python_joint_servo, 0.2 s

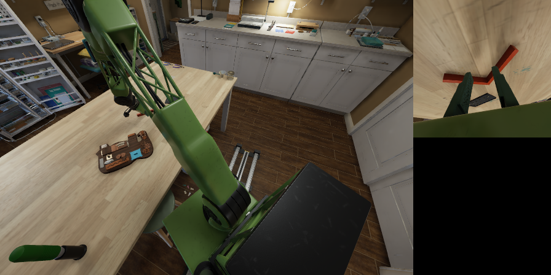R joints -5 42 113 -59 23 -55, 852 -11 43, 25 -32 -92, 90 43 9, 40. Torso joints 555. Base. Camera -2 145 710, 48 -41 -78, -65 -76 0
arm.servo_j([-0.088, 0.728, 1.966, -1.024, 0.402, -0.963])
arm.gripper.move(0.040)
torso.move(0.555)
base.move(0.000, 0.000, 0.000)

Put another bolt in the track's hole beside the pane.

arm.servo_j([-0.065, 0.742, 1.980, -1.347, 0.427, -0.731])
